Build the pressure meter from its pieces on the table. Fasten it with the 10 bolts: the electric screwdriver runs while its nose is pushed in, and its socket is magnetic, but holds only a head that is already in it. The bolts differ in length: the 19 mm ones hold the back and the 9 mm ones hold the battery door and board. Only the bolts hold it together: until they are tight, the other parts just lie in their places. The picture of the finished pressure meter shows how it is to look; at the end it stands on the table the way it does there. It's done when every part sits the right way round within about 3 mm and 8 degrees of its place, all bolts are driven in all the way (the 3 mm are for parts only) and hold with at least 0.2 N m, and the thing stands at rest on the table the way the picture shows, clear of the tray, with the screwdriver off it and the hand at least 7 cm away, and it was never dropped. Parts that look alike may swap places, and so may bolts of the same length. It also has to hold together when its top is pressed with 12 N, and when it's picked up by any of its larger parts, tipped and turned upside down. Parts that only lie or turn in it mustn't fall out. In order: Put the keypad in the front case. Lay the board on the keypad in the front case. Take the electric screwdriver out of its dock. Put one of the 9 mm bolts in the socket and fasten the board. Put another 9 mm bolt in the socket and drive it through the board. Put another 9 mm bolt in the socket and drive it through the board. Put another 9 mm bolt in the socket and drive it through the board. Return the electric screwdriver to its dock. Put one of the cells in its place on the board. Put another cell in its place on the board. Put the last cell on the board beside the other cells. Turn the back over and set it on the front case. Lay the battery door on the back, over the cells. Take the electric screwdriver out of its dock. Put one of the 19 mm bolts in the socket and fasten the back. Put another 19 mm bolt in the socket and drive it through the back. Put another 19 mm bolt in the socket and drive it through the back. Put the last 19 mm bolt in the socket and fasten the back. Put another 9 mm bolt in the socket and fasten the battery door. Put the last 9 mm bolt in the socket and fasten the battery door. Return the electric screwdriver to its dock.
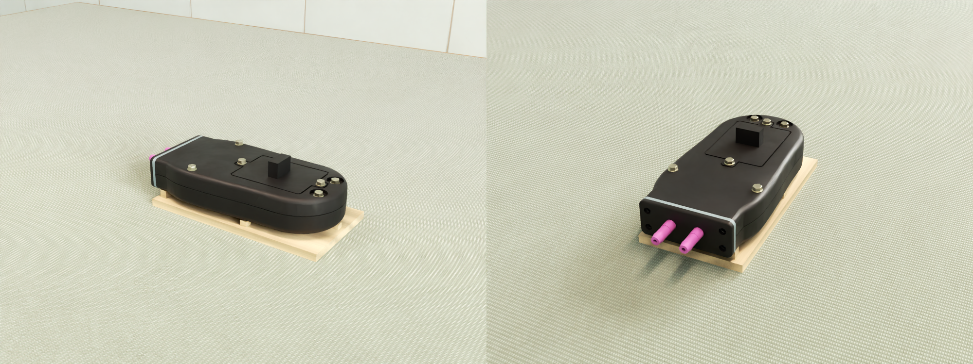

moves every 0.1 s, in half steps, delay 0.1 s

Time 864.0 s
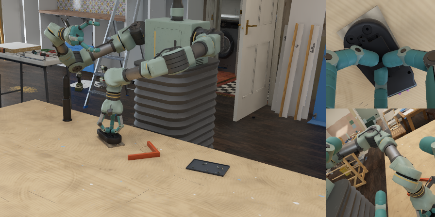C517 R425565708581500441471587459110t500437646i555532647m445532646e389608797 L447663684493600496413492452008t500511632i511494633m489494632e514579665

Lm503501499
hold
hold
hold
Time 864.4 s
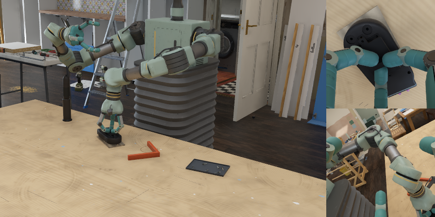C517 R425565708581500441471587459110t500437646i555532647m445532646e389608797 L447663684493600496413492452008t500511632i511494632m489494633e514579665

hold
hold
hold
hold
hold
hold
Lm503501498
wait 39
Lm504501498
L504500499
L504504499502500498500
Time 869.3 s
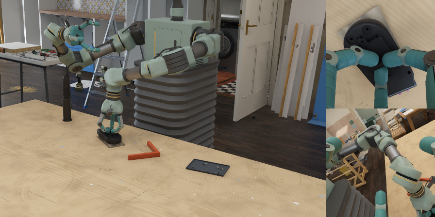C517 R425565708581500441471587459110t500437646i555532647m445532646e389608797 L447663684493600496413492452007t500511632i511494632m489495633e514579665

L504508499
L504508501
L504506501
L504504501
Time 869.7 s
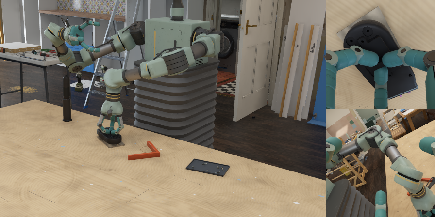C517 R425565708581500441471587459110t500437646i555532647m445532646e389608797 L447664684494600497413493452007t500511632i511494632m489495633e513580665

hold
L504502501i497502499m503501499
L504502501502500498500i498501499m502500499
L502502500503500495500t500502500i500499500m499498500
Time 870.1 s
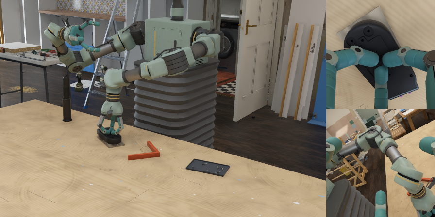C517 R425565708581500441471587459110t500437646i555532647m445532646e389608797 L447664684494600497413493452007t500512632i511495632m490495632e513580666

Lt500503500i502498500m497497500
Lt500503501i503498501
Lt500502501
L504496501i501499500
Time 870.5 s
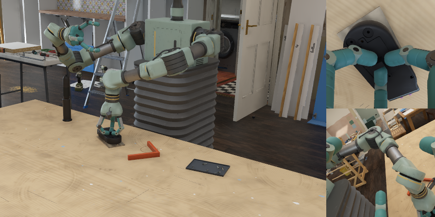C517 R425565708581500441471587459110t500437646i555532647m445532646e389608797 L447665684496600498413496452014t500515633i513493633m487493632e512581666

hold
L504496501500500500500
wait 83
L502498500502500498500
L502498500503500495500
hold
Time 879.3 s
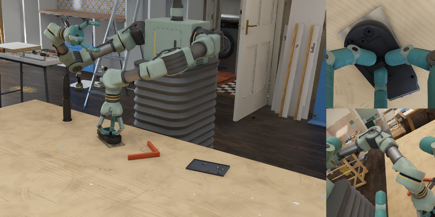C517 R425565708581500441471587459110t500437646i555532647m445532646e389608797 L447665684497600499413496452014t500515633i513492632m487493632e512580666

L504498499501500496500
L504498499
hold
L504496497
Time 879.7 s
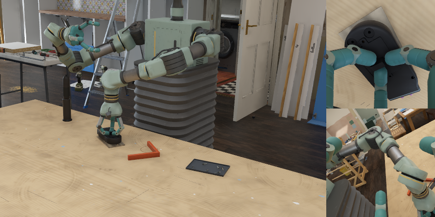C517 R425565708581500441471587459110t500437646i555532647m445532646e389608797 L447665684499600499412499452014t500515633i513492632m487493632e511580667

hold
hold
hold
L502498502
